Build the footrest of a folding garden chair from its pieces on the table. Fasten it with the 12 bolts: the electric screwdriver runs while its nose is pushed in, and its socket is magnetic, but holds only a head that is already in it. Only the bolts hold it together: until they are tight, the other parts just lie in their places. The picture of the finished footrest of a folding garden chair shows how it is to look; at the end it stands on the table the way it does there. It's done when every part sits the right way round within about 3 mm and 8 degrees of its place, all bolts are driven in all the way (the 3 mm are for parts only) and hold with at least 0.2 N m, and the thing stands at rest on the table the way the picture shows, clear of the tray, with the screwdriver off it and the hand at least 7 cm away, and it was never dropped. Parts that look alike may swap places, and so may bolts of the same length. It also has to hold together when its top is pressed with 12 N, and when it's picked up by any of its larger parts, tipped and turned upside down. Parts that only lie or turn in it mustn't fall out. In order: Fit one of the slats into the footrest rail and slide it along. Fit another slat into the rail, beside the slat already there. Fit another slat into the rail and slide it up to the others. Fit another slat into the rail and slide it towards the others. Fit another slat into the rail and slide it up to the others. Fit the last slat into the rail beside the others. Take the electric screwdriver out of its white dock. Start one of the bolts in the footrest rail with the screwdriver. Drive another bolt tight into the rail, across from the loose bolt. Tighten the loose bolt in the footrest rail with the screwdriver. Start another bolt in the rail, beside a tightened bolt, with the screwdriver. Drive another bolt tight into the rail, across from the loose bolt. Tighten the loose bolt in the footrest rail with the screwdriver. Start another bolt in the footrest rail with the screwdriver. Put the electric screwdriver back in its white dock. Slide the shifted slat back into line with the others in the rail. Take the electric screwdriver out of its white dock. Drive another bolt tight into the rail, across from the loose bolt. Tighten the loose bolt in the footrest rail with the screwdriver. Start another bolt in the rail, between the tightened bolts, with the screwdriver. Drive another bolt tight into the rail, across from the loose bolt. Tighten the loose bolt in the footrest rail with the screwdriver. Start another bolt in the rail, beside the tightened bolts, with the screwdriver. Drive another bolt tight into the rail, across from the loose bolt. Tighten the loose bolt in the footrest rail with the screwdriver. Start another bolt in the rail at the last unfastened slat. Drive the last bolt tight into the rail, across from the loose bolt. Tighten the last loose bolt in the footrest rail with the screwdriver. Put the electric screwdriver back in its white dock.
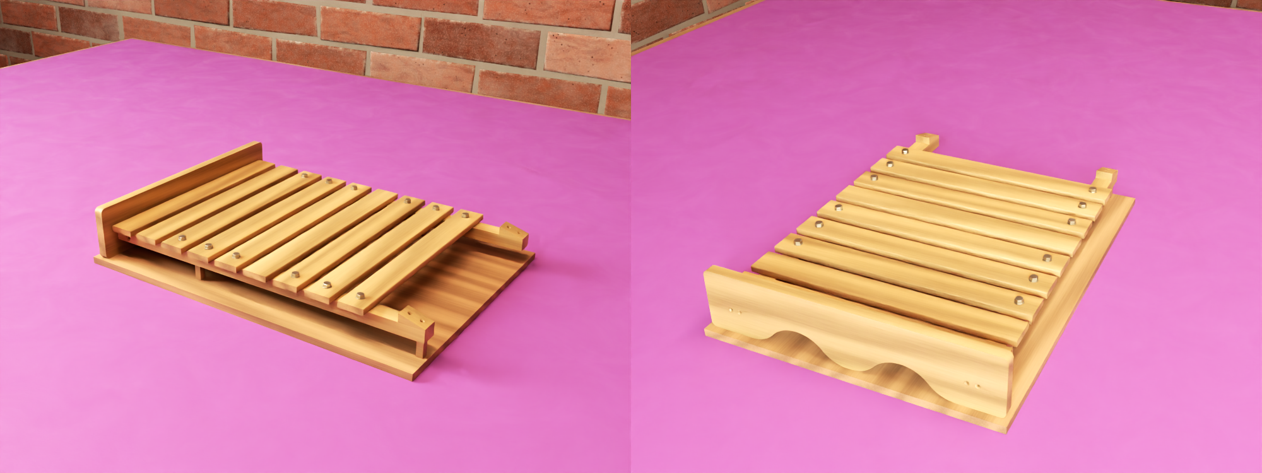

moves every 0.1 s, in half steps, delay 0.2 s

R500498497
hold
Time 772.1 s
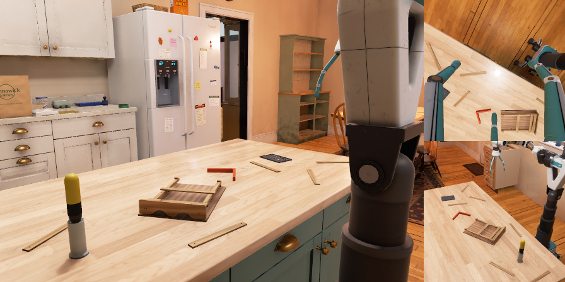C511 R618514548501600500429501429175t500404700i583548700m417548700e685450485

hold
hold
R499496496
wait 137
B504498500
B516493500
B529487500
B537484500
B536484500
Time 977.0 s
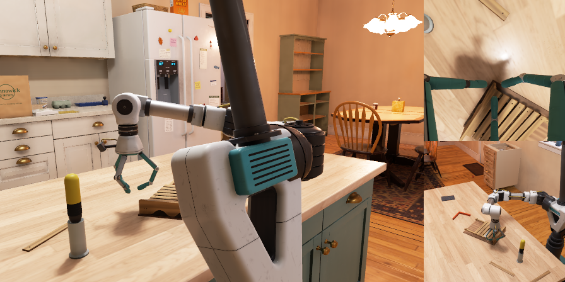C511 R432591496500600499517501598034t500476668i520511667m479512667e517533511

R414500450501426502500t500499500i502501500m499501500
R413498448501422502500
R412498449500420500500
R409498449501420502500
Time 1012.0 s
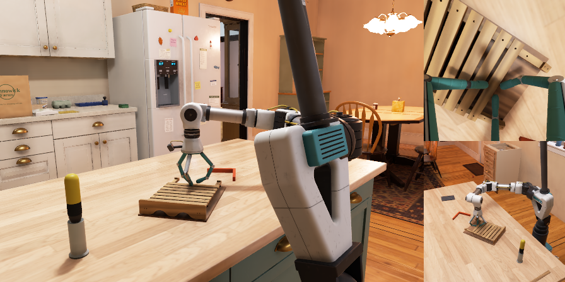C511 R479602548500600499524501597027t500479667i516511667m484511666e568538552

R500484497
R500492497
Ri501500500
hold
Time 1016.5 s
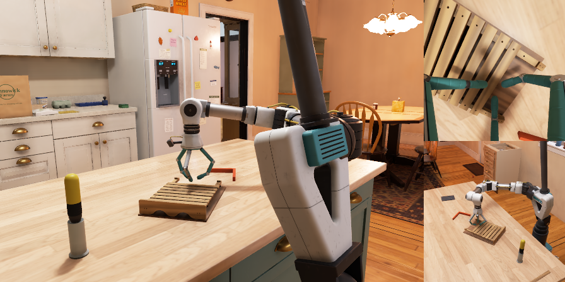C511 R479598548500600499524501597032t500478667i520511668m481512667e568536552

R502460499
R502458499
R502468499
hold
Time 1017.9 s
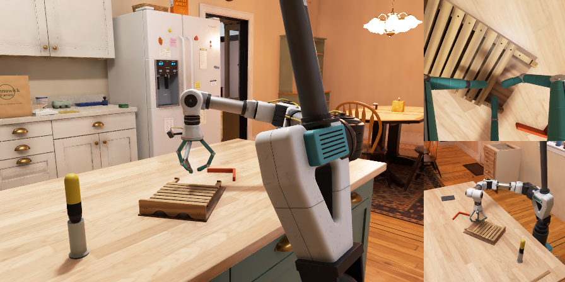C511 R479591545499600499524502597032t500478667i520511668m481512667e563532545

B483557500
B482559500
B481558499
B482555499
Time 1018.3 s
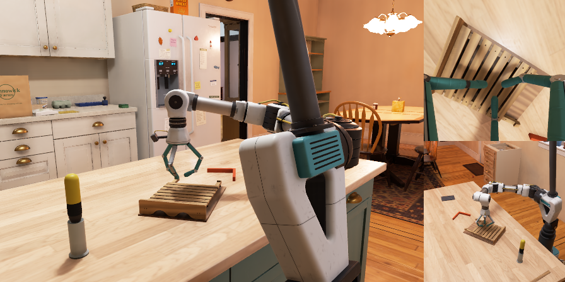C511 R465589521500600500524500597032t500478667i520511668m481512667e551532523

B484551500
B486545500
B489537500
B493526500
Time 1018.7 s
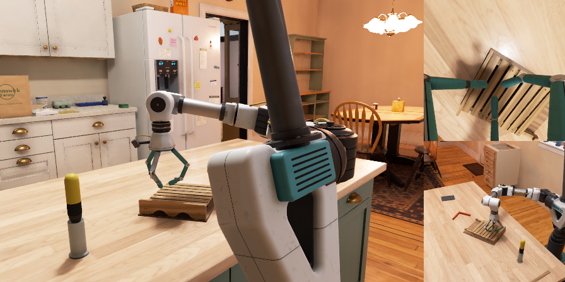C511 R457590504499600499524501597032t500478667i520511668m481512667e545532507

B496512500
hold
hold
hold
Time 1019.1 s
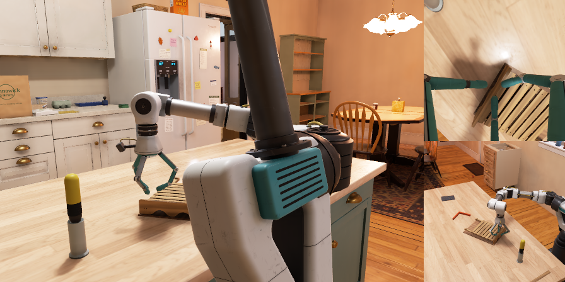C511 R449589491500600500524500597032t500478667i520511668m481512667e540532496

hold
hold
hold
hold
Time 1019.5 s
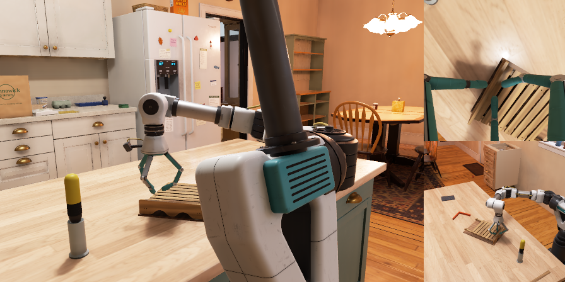C511 R453590495499600498525502597032t500478667i520511668m481512667e539532497

hold
hold
hold
hold
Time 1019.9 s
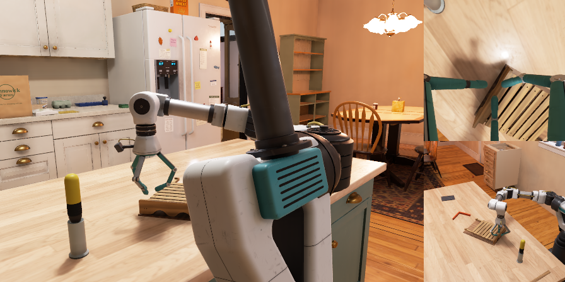C511 R450589492500600500524500597032t500478667i520511668m481512667e539532496

hold
B500501500
hold
R498496494
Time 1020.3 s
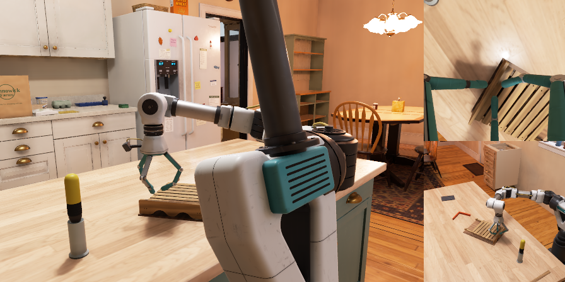C511 R453590495499600499524501597032t500478667i520511668m481512667e539532497

hold
hold
hold
hold
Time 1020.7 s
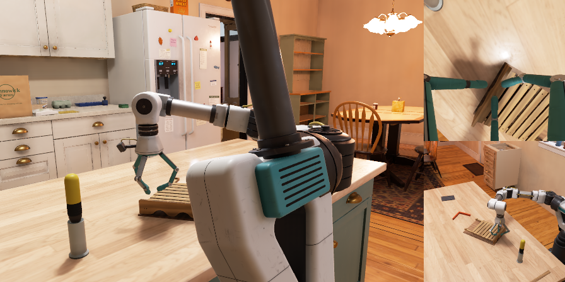C511 R451590493500600500524500597032t500478667i520511668m481512667e540532497

hold
hold
hold
hold
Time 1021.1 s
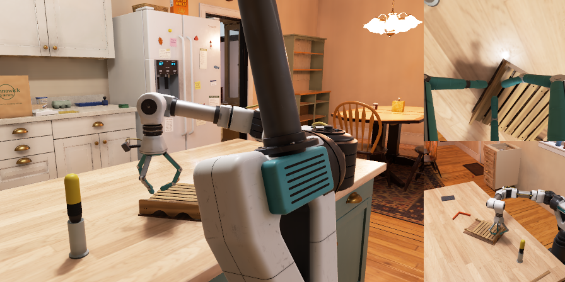C511 R452590494499600499524501597032t500478667i520511668m481512667e539532497

hold
hold
hold
hold
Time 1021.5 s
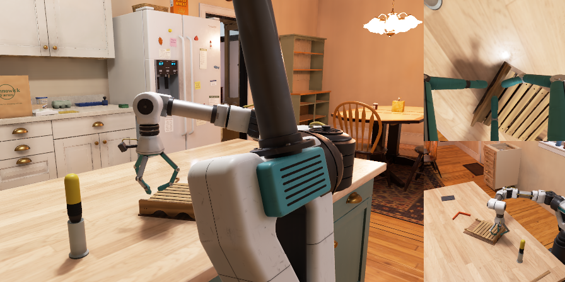C511 R451590493500600500524501597032t500478667i520511668m481512667e540532497

hold
hold
hold
hold
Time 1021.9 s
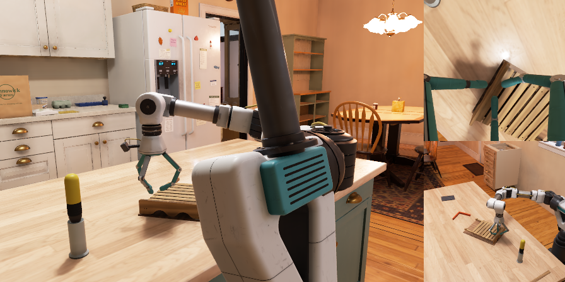C511 R452590494499600499524501597032t500478667i520511668m481512667e540532497

hold
hold
R502496499
R500478497
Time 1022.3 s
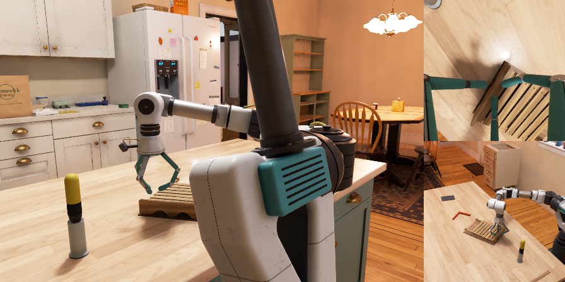C511 R451590493500600499524501597032t500478667i520511668m481512667e539532497

R499456496500502500500
R496422493
R496396490500504500500e486446493
R495376488e487416488
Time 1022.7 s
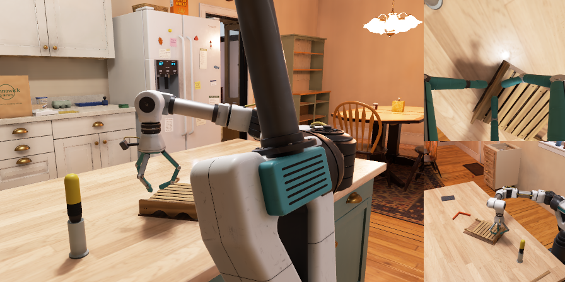C511 R452586494500600499525501597032t500478667i520511668m481512667e539530497

R495368488502504499500e487400482
R493370485502504499500e488396476
R490380479500504500500e485402473
R481396469500506500500e478412471
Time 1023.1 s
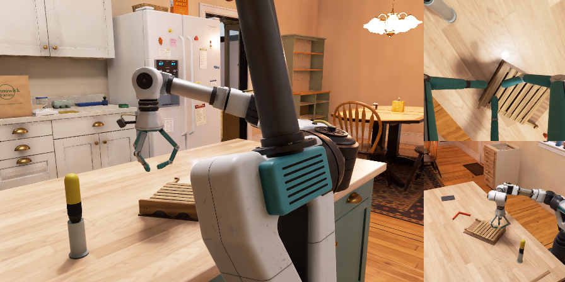C511 R451566492500600499527501596032t500478667i520511668m481512667e537514494

R472412458500506500500t500499500m499500500e471426470
R457434442500510500500
R449450425500512500500t500499500i501500499
R440468409500512500500i501500500m499500500e436472468
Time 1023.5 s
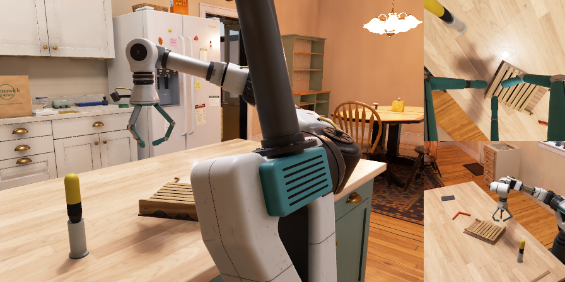C511 R447550488500600499530501595033t500477667i520511668m480512667e532500489

R431484401500512500500t500499500i501501500
R424494394500514500500
R422502388500514500500i501501500m499501500
R419504391500514500500
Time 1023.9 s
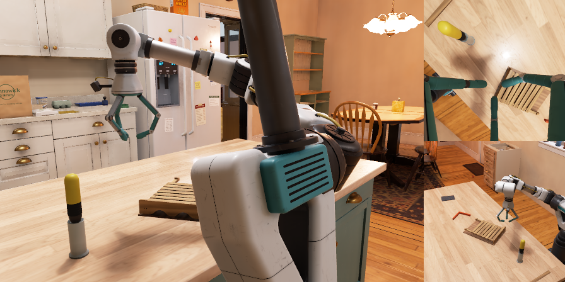C511 R437544473500600499537501593035t500476667i521512667m479512667e520496483

R420500395500514500500
R424496394501514502500e418488444
R424496394500514503500
R424498394500512503500
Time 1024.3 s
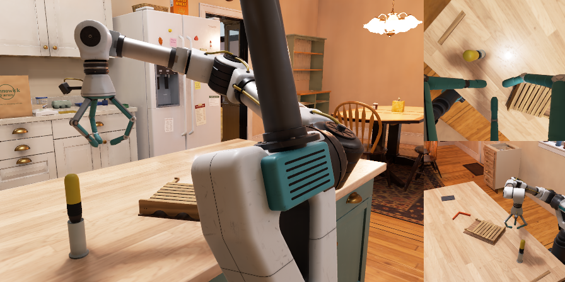C511 R423545455501600499544500590037t500476667i521513668m479513667e505494474

R423494392498512501500
R428492386500512500500
R428496386500514500500
R424502388500514500500
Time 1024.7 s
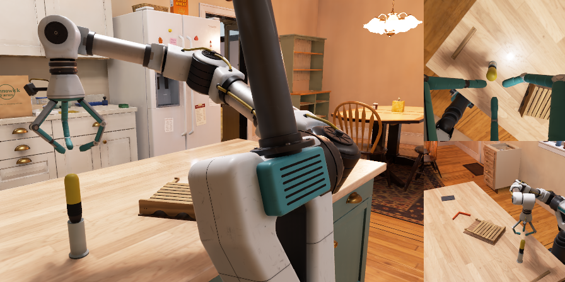C511 R410544438500600499551501586037t500476667i521513668m479513667e491492462

R423502392501514502500
R430508397501514502500
R436518405500514503500
R449536423500510503500
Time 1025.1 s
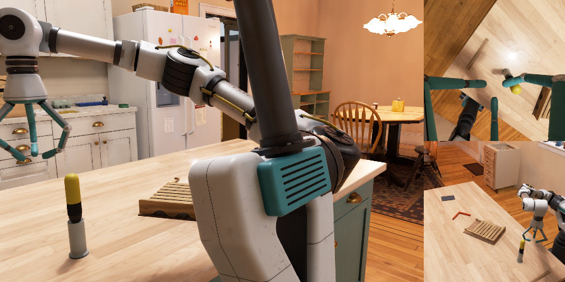C511 R399545421501600499557500582037t500476667i521513668m479513667e481493450

R460552439500508503500
R472566458
R481576472
R490586482500502500500
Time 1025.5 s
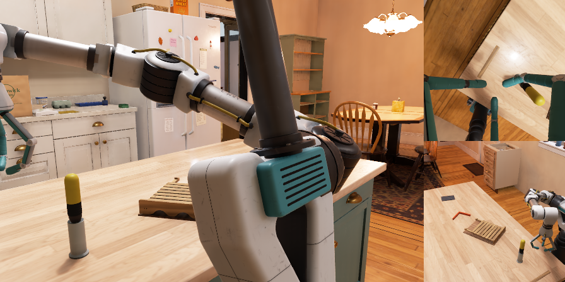C511 R389550407500600499562501578037t500476667i521513668m478513667e472496437

R494594490500502500500e489542512
R495600491
R498604494500502500500
R499606493
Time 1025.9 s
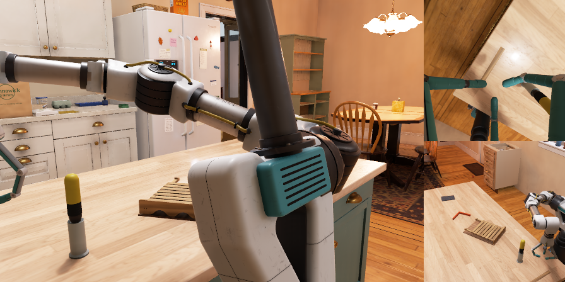C511 R386566404500600499564500577037t500476667i521513668m478513667e468504437

R499604496500502500500
R499602493
R499602493500502503500
R499600493
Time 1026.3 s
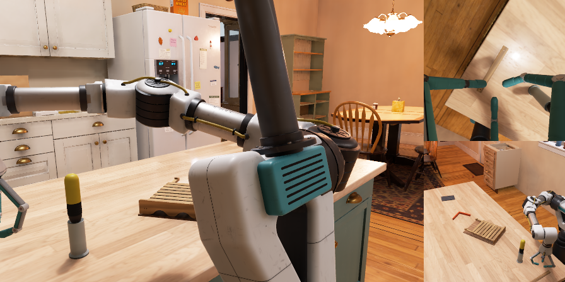C511 R386582403500600499564500577037t500476667i521513668m478513667e467511439

R500594494500502500500
R502572496500502500500
R502548496
R503526497
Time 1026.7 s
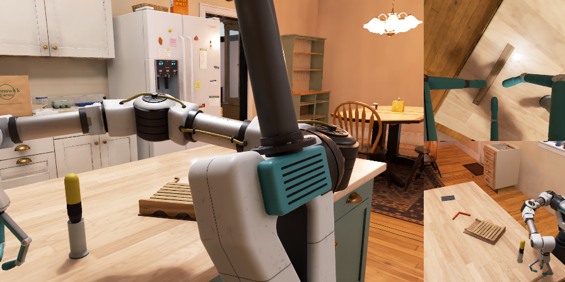C511 R386599402500600499565501576037t500476667i521513668m478513667e466520441

hold
hold
hold
hold
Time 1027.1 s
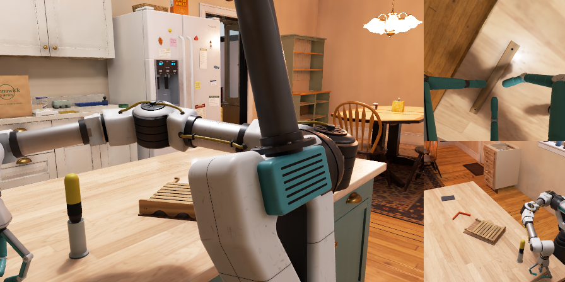C511 R386606402500600499566501576037t500476667i521513668m478513667e466523441

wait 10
R502500499
R502504499
R503508500
R503512500
R503512500
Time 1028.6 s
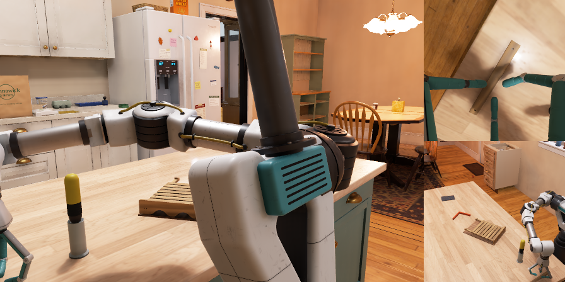C511 R386607402500600499566501576037t500476667i521513668m478513667e466523441

R500514500
R500512500
R500512500
R502510499
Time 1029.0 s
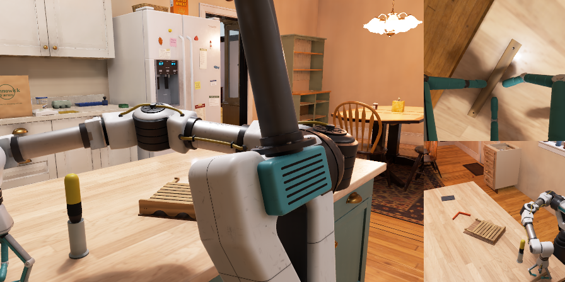C511 R386609402500600499566501575037t500476667i521513668m478513667e466524441

R500510497
R499510498
R499510498
R502510499
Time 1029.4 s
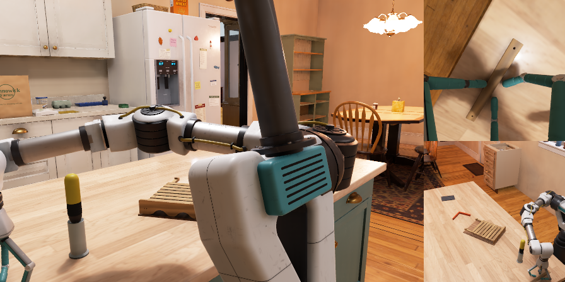C511 R386611402500600499566501575037t500476667i521513668m478513667e465526441

R502510499
R503510497
R502498499t500499501
hold
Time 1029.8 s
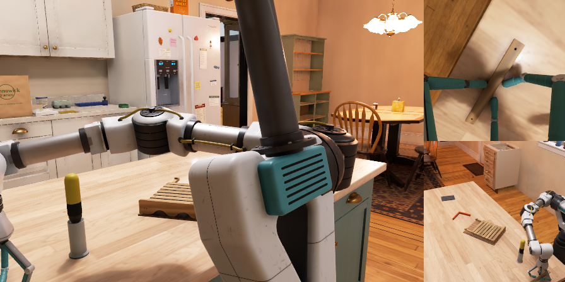C511 R385612402499600499566501575036t500476667i521513667m479513667e465527441

hold
hold
Rt500499501
Rt500499501
hold
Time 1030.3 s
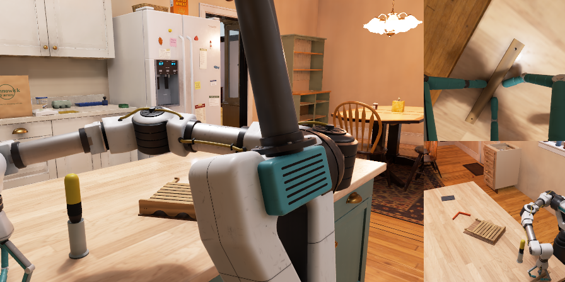C511 R385612402500600499566501575037t500476667i522513667m478513667e465527441

Rt500498501
Rt500501501i499499500m501499500
Rt500505500i496497500m504497500
hold
R503500500t500505500i496498500m504498500
Rt500499500i496498500m504498500
R503502500t500501500i499499500m501499500
R502504499t500503498i498498498m502498498
